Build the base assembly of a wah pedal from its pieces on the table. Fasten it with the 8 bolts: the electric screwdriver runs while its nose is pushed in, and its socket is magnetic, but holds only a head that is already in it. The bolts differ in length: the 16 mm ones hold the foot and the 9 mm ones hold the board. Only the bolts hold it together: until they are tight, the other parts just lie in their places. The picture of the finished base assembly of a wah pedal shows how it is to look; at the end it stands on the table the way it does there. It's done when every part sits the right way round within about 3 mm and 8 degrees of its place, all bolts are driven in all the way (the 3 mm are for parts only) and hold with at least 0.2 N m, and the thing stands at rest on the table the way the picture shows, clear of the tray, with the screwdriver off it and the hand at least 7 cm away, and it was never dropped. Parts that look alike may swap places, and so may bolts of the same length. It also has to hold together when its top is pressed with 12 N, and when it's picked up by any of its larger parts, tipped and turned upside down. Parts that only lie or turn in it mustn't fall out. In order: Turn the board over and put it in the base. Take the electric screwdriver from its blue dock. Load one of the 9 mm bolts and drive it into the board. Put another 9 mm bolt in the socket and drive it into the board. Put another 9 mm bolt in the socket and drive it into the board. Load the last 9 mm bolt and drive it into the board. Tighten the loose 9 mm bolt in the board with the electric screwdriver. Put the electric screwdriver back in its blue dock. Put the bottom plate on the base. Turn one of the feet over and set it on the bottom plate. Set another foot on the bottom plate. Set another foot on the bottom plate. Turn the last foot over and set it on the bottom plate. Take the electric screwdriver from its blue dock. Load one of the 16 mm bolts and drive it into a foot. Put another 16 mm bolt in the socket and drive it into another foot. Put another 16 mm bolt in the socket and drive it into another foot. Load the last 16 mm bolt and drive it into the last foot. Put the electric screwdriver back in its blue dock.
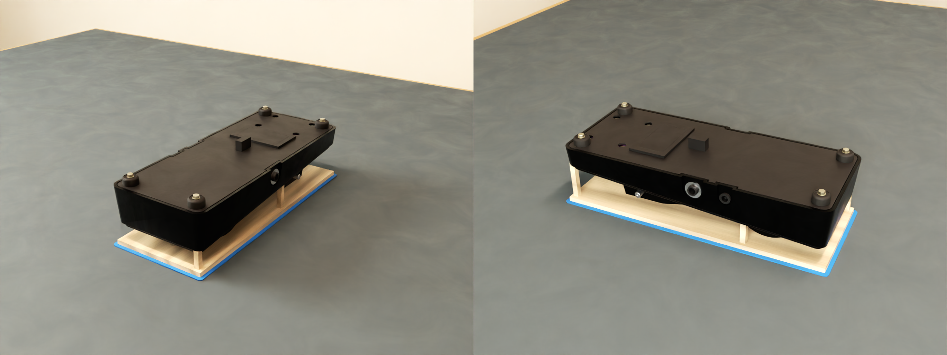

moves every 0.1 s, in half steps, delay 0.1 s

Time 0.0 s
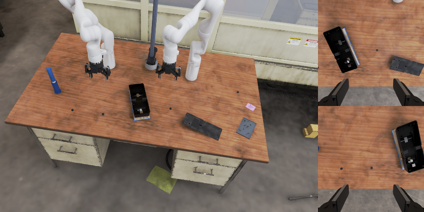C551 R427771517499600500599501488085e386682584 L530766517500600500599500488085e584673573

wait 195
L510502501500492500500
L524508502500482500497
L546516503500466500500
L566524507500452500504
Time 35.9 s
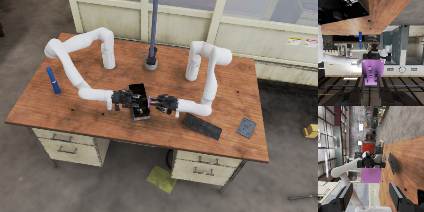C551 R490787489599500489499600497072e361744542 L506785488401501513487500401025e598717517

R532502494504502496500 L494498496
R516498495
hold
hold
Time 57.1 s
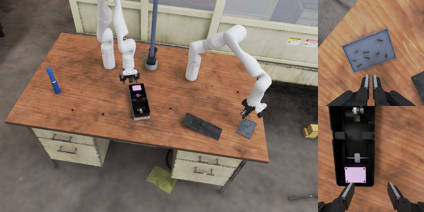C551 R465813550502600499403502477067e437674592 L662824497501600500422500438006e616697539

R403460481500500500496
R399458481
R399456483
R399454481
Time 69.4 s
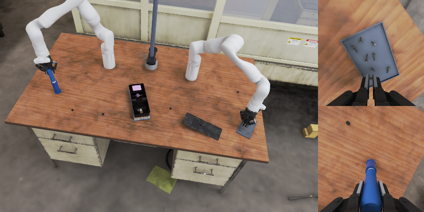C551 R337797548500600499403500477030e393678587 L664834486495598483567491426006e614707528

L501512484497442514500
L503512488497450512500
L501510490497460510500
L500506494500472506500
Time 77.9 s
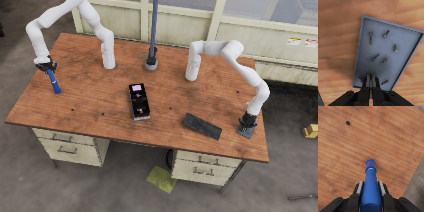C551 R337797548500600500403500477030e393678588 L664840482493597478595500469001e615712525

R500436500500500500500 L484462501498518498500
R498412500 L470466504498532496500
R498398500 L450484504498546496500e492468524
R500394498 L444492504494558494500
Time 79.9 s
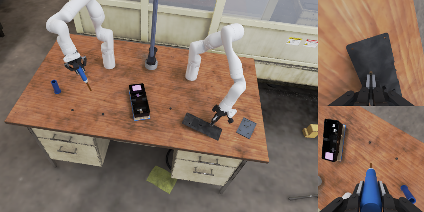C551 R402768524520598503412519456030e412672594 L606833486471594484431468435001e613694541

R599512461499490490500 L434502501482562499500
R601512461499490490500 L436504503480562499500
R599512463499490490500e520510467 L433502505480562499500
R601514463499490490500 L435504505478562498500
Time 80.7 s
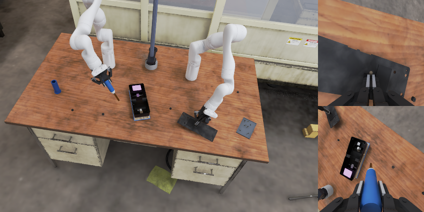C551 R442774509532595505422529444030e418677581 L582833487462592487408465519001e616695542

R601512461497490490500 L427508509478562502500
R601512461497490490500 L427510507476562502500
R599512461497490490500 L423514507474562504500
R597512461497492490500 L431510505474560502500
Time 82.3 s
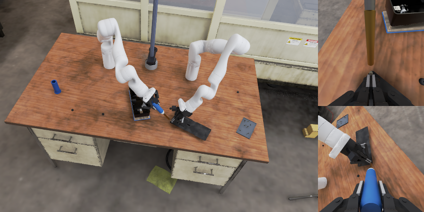C551 R515791485551585508445540427030e443703549 L546835490448585493486500599001e623707533

hold
hold
hold
hold
R500498500 L500502500
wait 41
R500500500
R504504500
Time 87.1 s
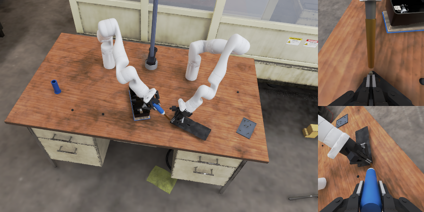C551 R515792485552585507444540427030e443704549 L546835490448585493486500599001e623707533

R506506500
R508508503
R506506502
R506506500
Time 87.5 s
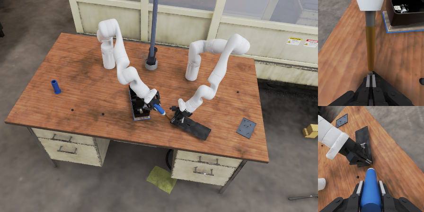C551 R516793485552585508444540427030e443704548 L546835490448585493486500599001e623707533

R506506500
R504504500
R502502500
hold
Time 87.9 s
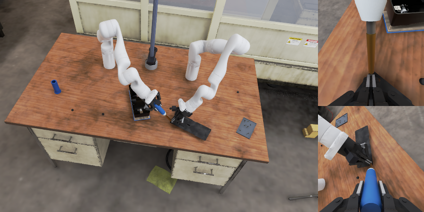C551 R517794485552585508444540427030e444705548 L546835490448585493486500599001e623707533

R502500500
hold
hold
R500500500
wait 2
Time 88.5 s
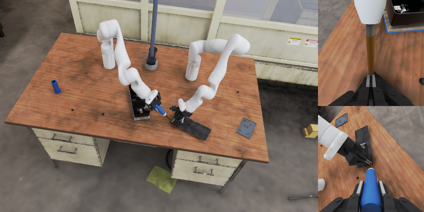C551 R518795485552585507444540427030e444705548 L546835490448585493486500599001e623707533

R502500500
R502502500
R500498500 L500500500
hold
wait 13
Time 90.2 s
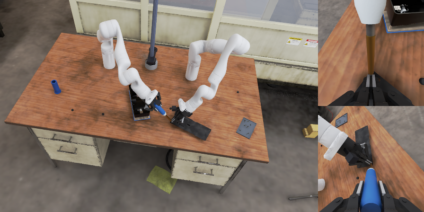C551 R518795485552585508444540427030e444705548 L546835490448585493486500599001e623707533

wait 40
R500500498
hold
R502502498
R502502500502508500500
R504500500510520501500
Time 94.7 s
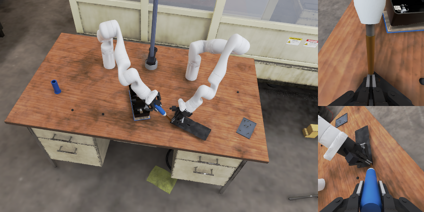C551 R518795485552585508443541428030e444705548 L546835490448585493486500599001e623707533

R504500502516528501500
R502500502518530503500
R502500504518532503500
R500500502518532503500
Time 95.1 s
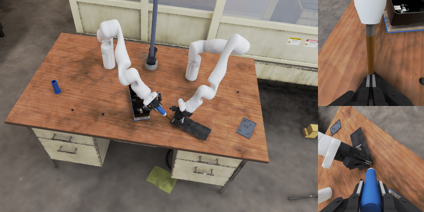C551 R518795485551586507429547448030e446704549 L546835490448585493486500599001e623707533

R498502500518530501500
R498502498520530501500
R498502498520532503500
R500500498518532503500
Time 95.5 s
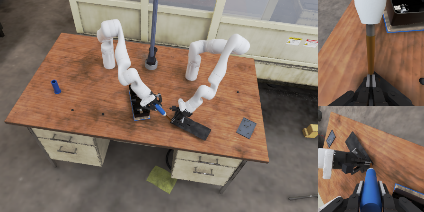C551 R517795485552585507420552469030e446705549 L546835490448585493486500599001e623707533

R502500498518530503500
R502500498518530503500
R502496500518530503500
R502496502518532503500
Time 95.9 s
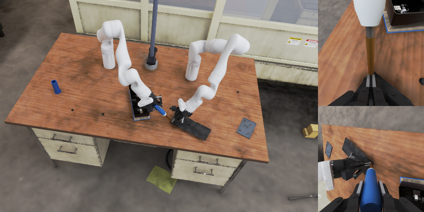C551 R518795485552585507415552495030e448705549 L546835490448585493486500599001e623707533

R500498502518532503500
R500500502518530501500
R498500502518530501500
R500500500520530503500
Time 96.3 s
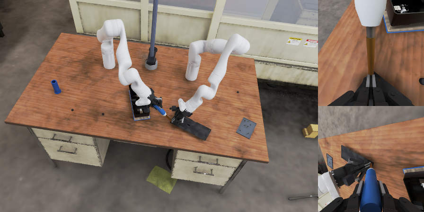C551 R517795486552585507416549521030e450704550 L546835490448585493486500599002e623707533

R500500500520530503500
R500502498520530503500
R500502500518532503500
R502502500514524503500
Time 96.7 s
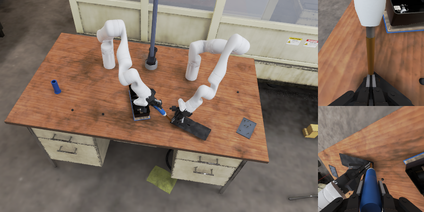C551 R517795485551586507423542549030e452705551 L546835490448585493486500599001e623707533

R502502500506512500500
hold
R500502500500500500500
hold
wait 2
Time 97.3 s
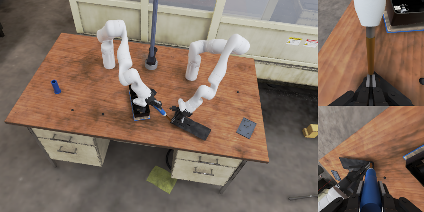C551 R517795485551586507426540554030e452705551 L546835490448585493486500599002e623707533

Re473498490
hold
R500502500
hold
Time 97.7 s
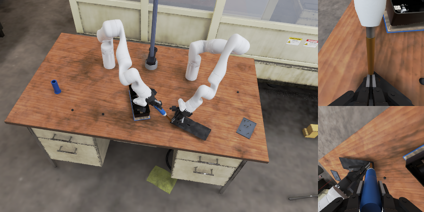C551 R517795485551586507426540554030e448705549 L546835490448585493486500599002e623707533

hold
hold
hold
hold
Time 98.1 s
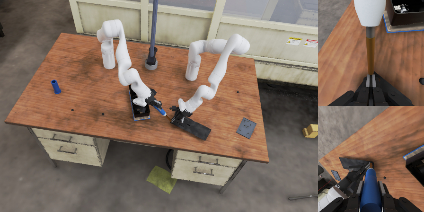C551 R517795486551586507426540554030e448705549 L546835490448585493486500599002e623707533

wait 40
L500500500500500500504
hold
hold
hold
hold
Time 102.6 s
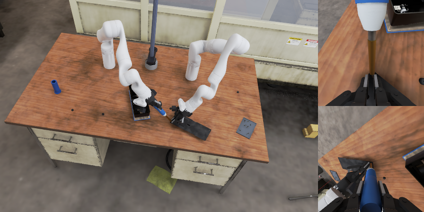C551 R518797486550586507426539554030e449705549 L546835490449585493486500599010e622707533

R500492498
hold
hold
hold
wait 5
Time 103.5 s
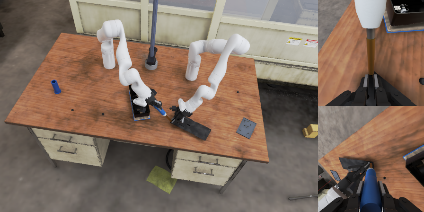C551 R518796486551586507426540554030e449705549 L546835490448585493486500599010e623707533

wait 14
R498494500 L502498500
R490482503 L514486501
R481466513500502502500 L534478502500500498500
R473456536502506506500 L562478504498502494500
R475456564505510512500 L584488506499504490504
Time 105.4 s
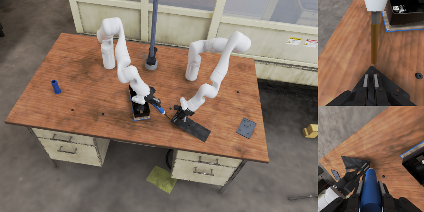C551 R514790489549587506426538556030e447700554 L552831491450586493487501599010e625704537

R480460587505514516500 L600492503499506488500
R481466597505514518500 L606496502499506488500
R481470601505514520500 L610498502499506486500
R481472601505516520500 L612500504501506486500
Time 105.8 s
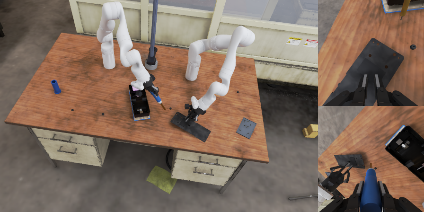C551 R511784506540591504428529563030e447689567 L571830491456590493490503599014e630701543

R481470601505516518500 L610500502501506486500
R481470601505516518500 L612504502501506486500
R477472599505516520500 L610504504499508486503
R477474599505516520500 L612504502499506486503
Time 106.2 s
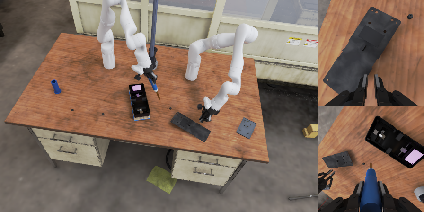C551 R506778527528596503433518572030e446678586 L595831492465594495495504600014e635700549

R471476598503516520500 L608504504501506486503
R467478600503518520500 L608504504501506486500
R457482593501518520500 L610502506501506486500
R448488578501518520500 L608498504501506486500
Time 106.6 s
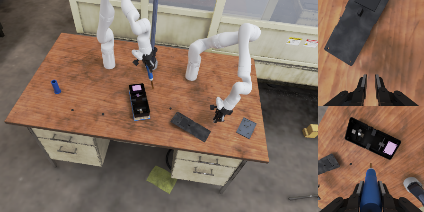C551 R499773549513599500443507582030e440671606 L621831493475597496501504600017e641701554

R440498560501516518500 L608500504501506486500
R439510544501514516500 L606500502501508486500
R448524528501510512500 L606502502501508486500
R465528518499508508500 L606502502501506486500
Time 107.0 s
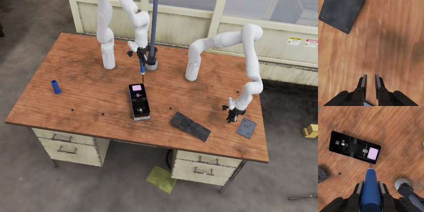C551 R486775559502600499451501587030e433669613 L643831494484599498506503600017e646703556

R483526509 L608502504501506486500
R496520504 L606500504501506486500
L608502508501506486500
L598506505501506488500
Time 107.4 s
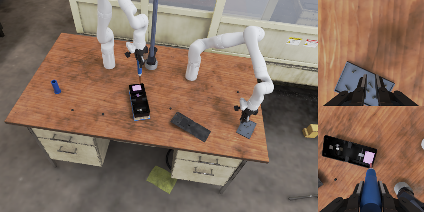C551 R484779561500600499453501588030e433669613 L663831495493600499510502599017e649706557

R500498500 L580516504503504490500
L558524500503502492500
L530528498500502494500
L512524497
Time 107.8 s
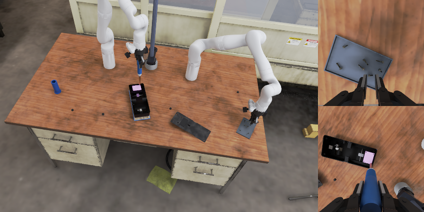C551 R484779561500600499453501588030e434669613 L679835496499600500513500599017e654713556

L502512498
L500504500
hold
hold
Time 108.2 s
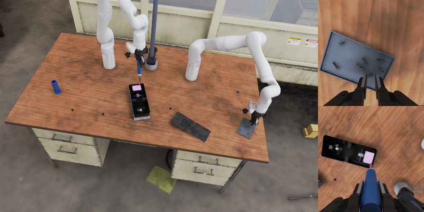C551 R484779561500600499453501588030e434669613 L679837495500600500514500599017e654713555

hold
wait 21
R500500498502500502500
R500502498
R500504498
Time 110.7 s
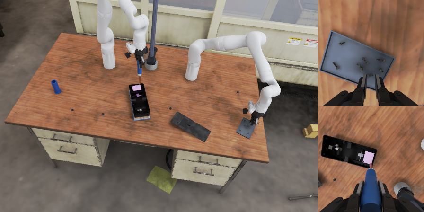C551 R484780560499600500452500588030e435669612 L679837495500600500514500599017e654713555

R502504500
R504504500
hold
R500500500
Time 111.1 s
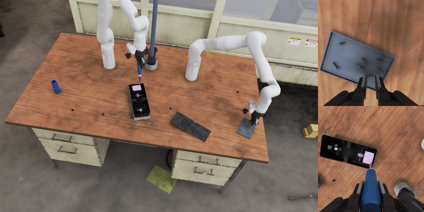C551 R485781560499600500453500588030e435670612 L679837495500600500513500599017e654713555

R496502500
R494502498
R496502498
R500502500
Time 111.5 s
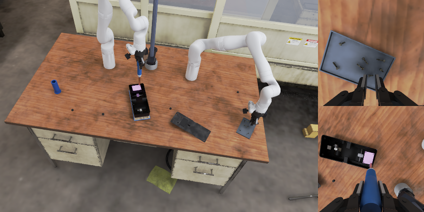C551 R484781560499600500452500588030e435670612 L679837495500600500513500599017e654713555

R502504504
R504504506
R502502504
R500500502
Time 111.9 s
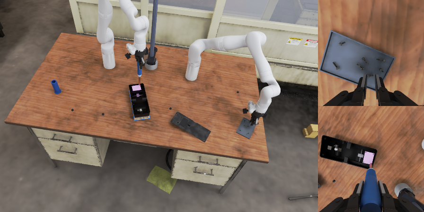C551 R484781560499600499453500588030e435670612 L679837495500600500513500599017e654713555

R500498496
R502496494
hold
R500500500
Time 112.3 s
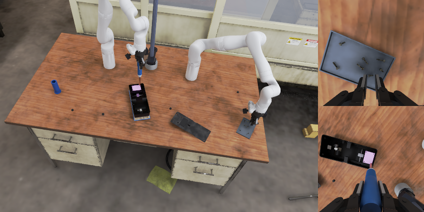C551 R485781560499600500452500588030e436670611 L679837495500600500513500599017e654713555

R498502504
R496500504
R496500502
R500500500
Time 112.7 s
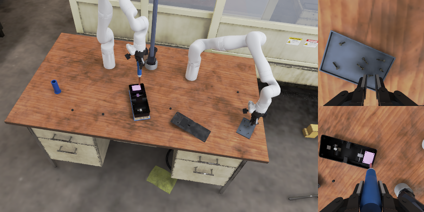C551 R484782560499600499452500588030e435670612 L679837495500600500513500599017e654713555

R502500500
hold
hold
hold
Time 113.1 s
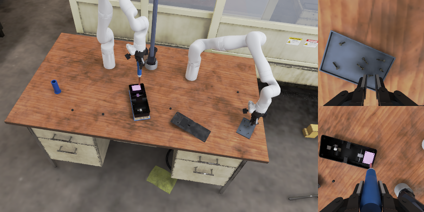C551 R484782560499600500453500588030e435670612 L679837495500600500513500599017e654713555

hold
Re487500487
hold
hold
hold
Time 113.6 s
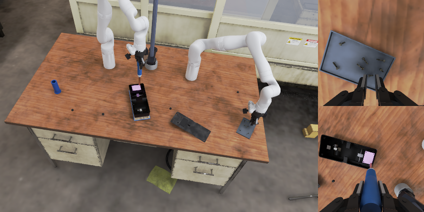C551 R484782560499600500452500588030e434670610 L679837495500600500514500599017e654713555

hold
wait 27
R502500498
R504500498
R506500498
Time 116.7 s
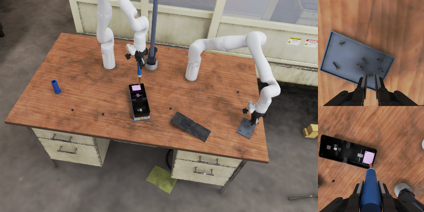C551 R485782560499600500453500588030e434670610 L679837495500600500513500599017e654713555

R506500498
R504498498500500498500
R500498500
R498498500
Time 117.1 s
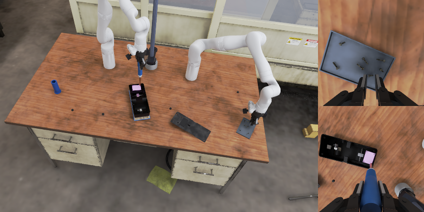C551 R485782560498600500453499588030e435670609 L679837495500600500514500599017e654713555

R496498500
R498500500
R500500500
R504500502
